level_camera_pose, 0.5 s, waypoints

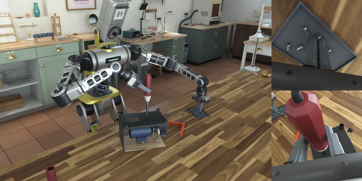R 66 468 1163, 82 58 5, 6 0 -100, 33. L 447 756 1495, 0 100 0, 71 0 -71, 2. Base. Camera 1531, 0 38 93, 100 0 0
R516617541582558505506500400033 L612689624500600500571500429002 B500500500

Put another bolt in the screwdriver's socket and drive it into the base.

R517617541582557505506500400024 L612689624500600500571500430004
